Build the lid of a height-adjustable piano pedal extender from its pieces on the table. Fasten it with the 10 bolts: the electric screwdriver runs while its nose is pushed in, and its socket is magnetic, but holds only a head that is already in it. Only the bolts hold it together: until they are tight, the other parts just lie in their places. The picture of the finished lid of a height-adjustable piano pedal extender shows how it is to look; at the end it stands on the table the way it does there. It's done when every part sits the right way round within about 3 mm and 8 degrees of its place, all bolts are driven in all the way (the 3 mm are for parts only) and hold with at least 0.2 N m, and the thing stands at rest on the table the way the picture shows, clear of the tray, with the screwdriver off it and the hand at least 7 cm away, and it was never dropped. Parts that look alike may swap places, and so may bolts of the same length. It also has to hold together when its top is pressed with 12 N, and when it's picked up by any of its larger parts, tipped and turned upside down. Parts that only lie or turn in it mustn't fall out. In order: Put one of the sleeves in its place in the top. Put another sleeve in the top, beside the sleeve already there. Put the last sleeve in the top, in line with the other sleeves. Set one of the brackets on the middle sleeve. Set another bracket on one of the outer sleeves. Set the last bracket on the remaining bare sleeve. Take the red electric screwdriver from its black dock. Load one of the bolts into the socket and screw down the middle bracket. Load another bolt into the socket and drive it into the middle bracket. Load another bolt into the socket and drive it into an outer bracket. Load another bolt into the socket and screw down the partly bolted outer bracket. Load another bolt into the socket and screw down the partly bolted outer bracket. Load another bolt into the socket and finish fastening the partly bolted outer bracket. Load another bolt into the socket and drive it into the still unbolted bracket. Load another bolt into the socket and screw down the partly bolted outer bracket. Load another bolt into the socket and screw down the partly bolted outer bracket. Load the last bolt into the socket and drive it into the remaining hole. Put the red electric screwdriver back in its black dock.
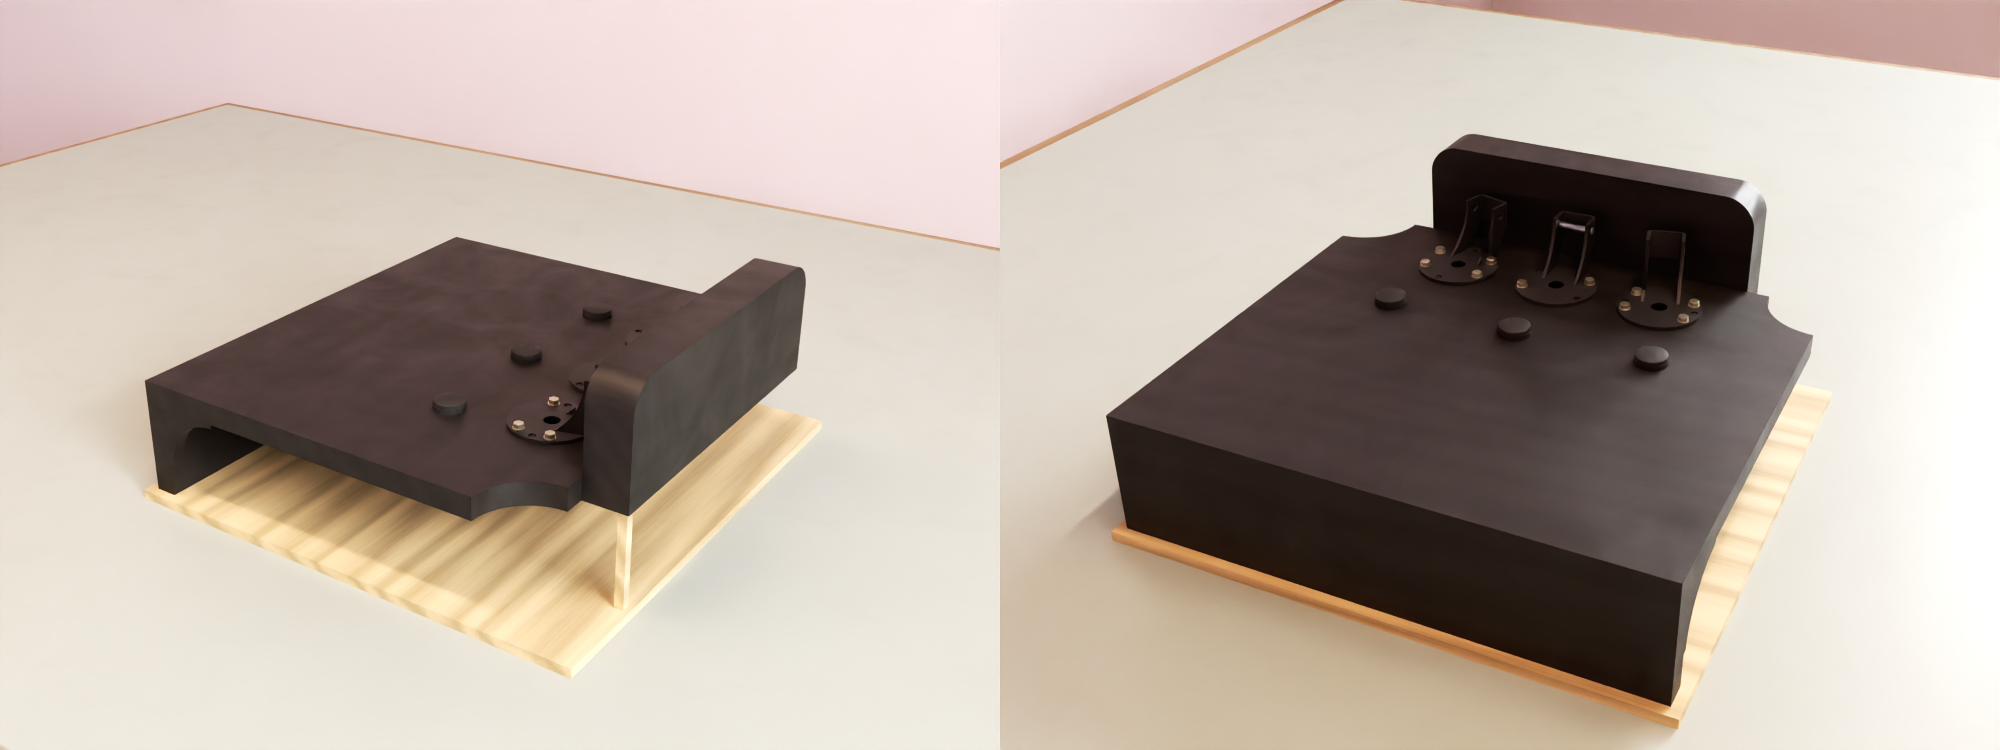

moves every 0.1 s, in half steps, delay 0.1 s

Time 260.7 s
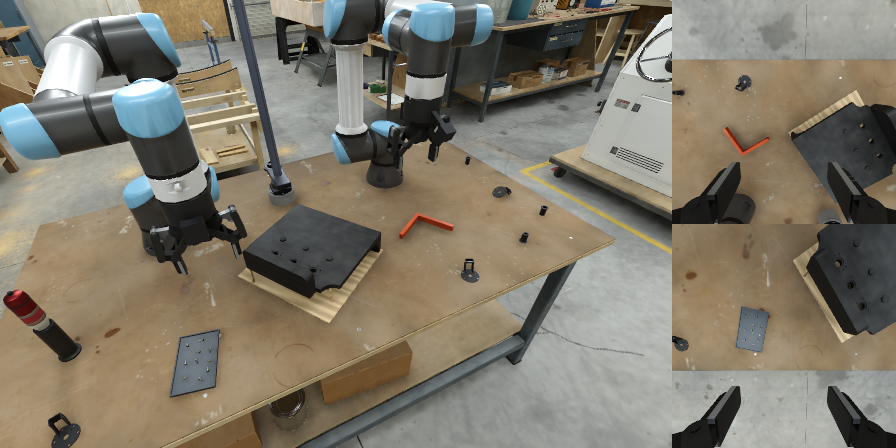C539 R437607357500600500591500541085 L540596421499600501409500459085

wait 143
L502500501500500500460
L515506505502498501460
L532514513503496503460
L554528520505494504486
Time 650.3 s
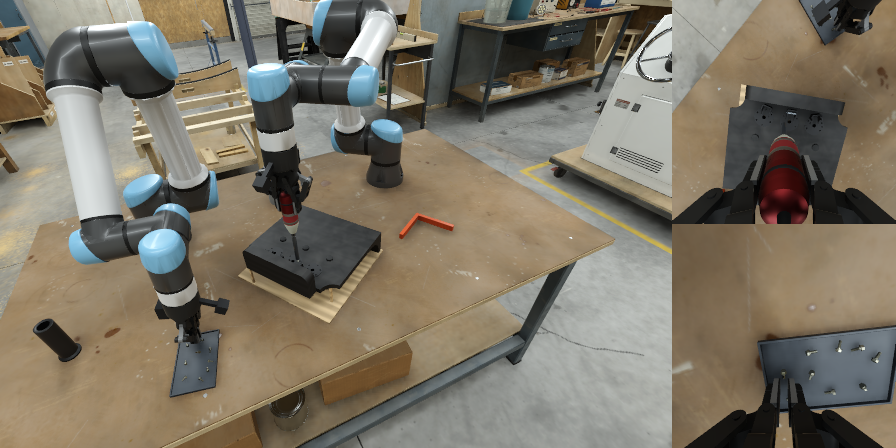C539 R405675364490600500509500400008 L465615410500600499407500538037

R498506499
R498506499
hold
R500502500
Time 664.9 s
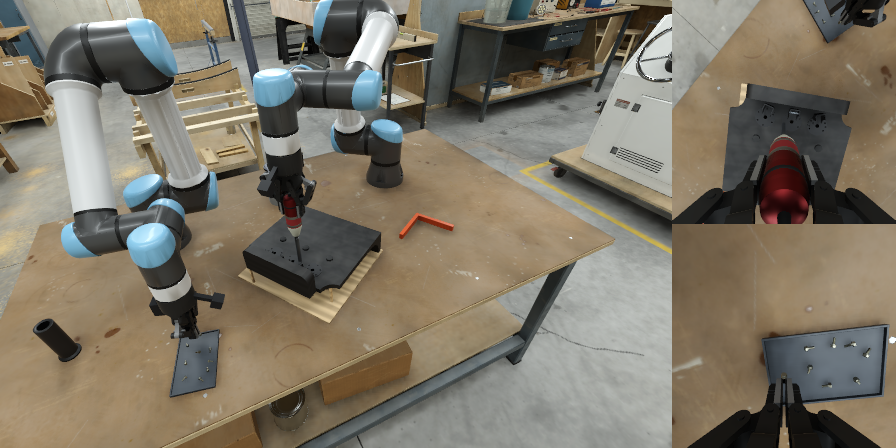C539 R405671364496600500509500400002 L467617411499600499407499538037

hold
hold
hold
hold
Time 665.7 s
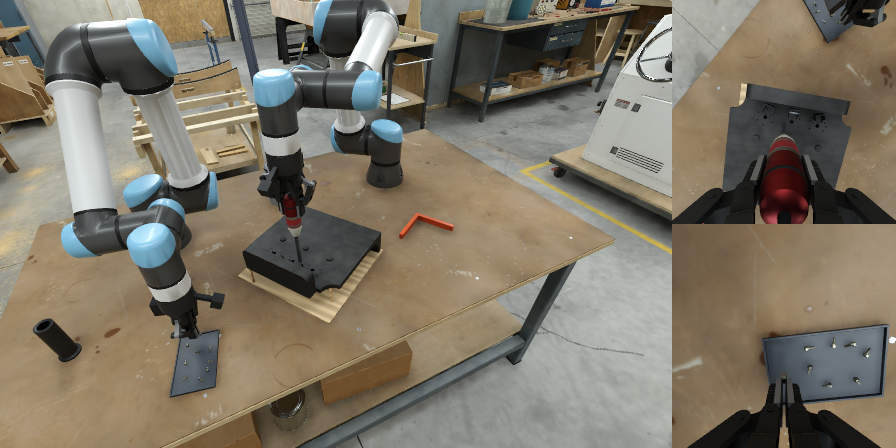C539 R405671364496600500509500400002 L467617411499600499407499538037

hold
hold
hold
hold
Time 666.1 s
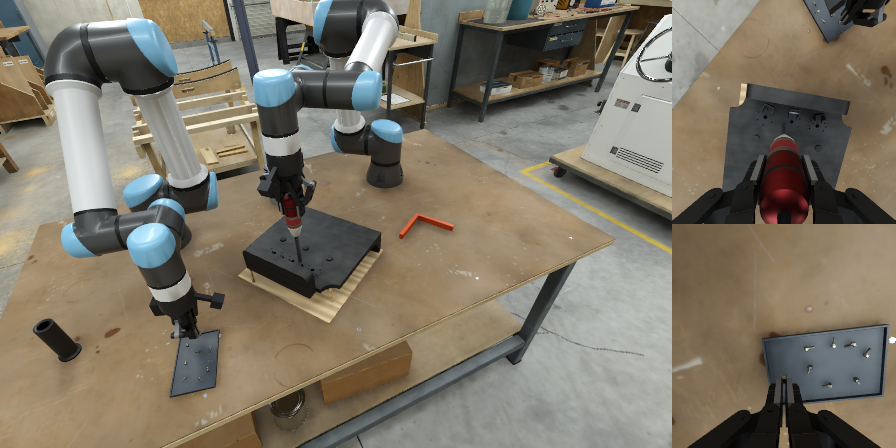C539 R405671364496600500509500400002 L467618411499600499407499538037

hold
hold
hold
hold
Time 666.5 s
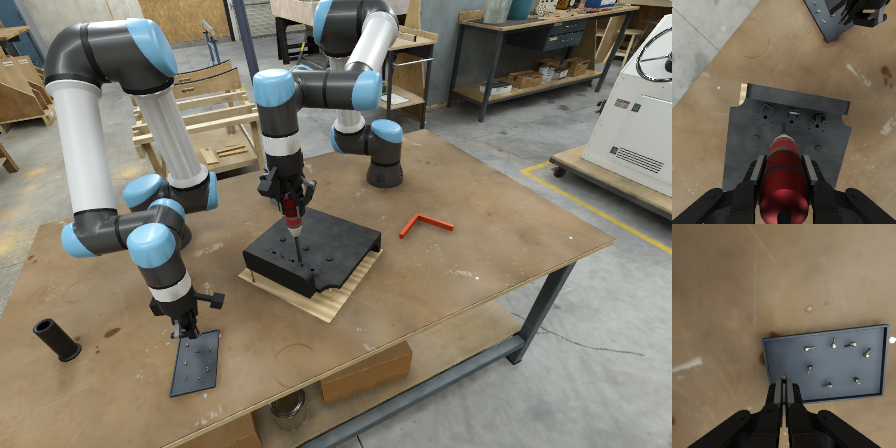C539 R405671364496600500509500400002 L467618411499600499407499538037

hold
L499502502
L499498502
L500494500
L500492500
L500490500
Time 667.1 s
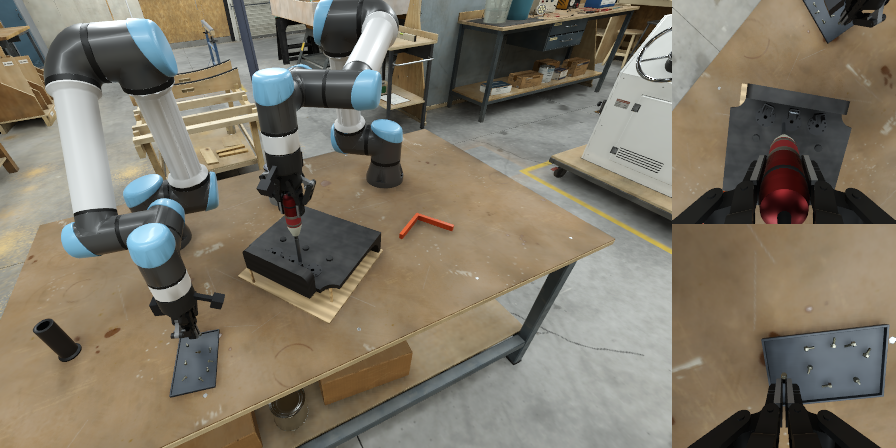C539 R405671364496600500509500400002 L467617411499600499407500538037

hold
hold
hold
hold
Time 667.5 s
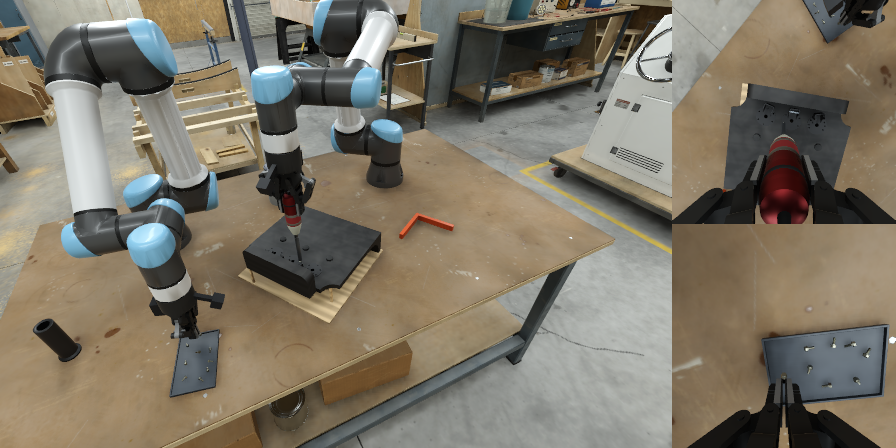C539 R405671364496600500509500400002 L467616411500600499407500538037

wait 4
L500500500
L500502500
L498504499
L498504499
L499506502
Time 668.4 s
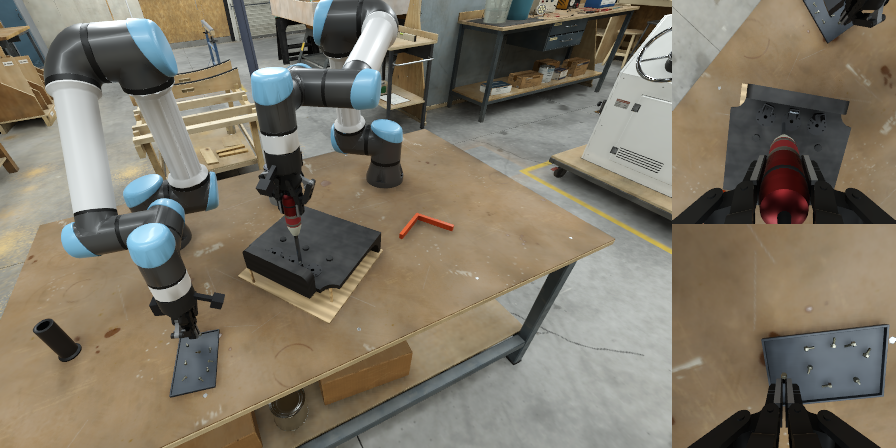C539 R405671364496600500509500400002 L466617411500600499407500538037

L501504503
hold
hold
hold
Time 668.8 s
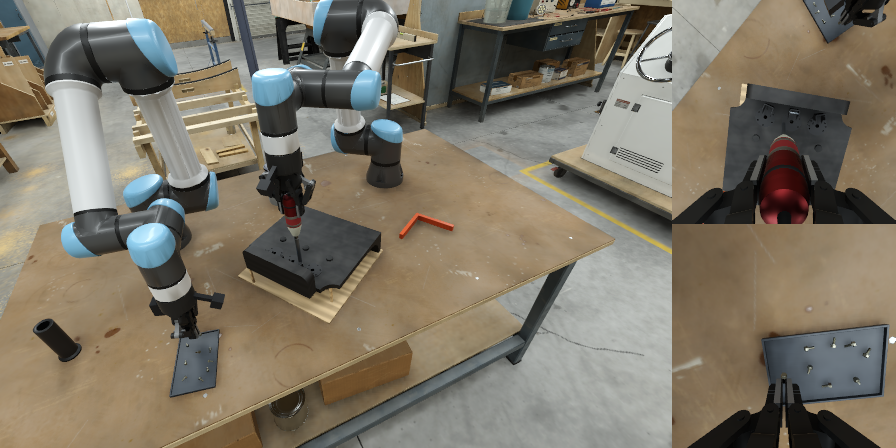C539 R405671364496600500509500400002 L467617411499600499407500538037

hold
L500506500
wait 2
L501506503
hold
L499506502
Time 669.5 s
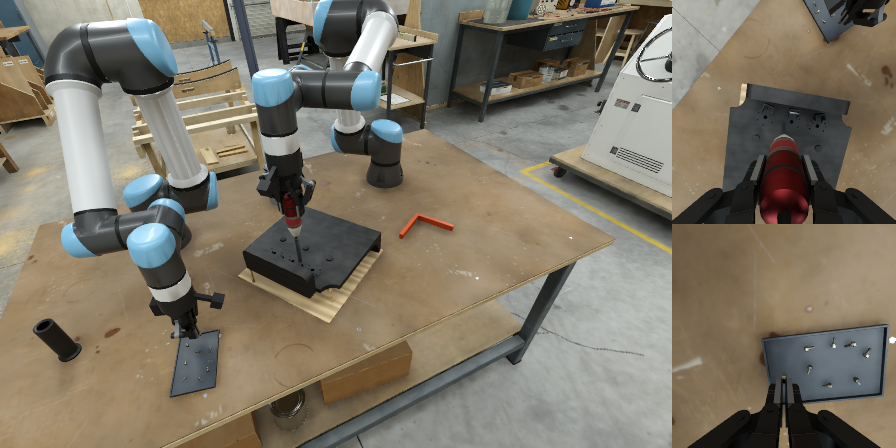C539 R405671364496600500509500400002 L467617411499600499407500538037

hold
hold
hold
L500508500
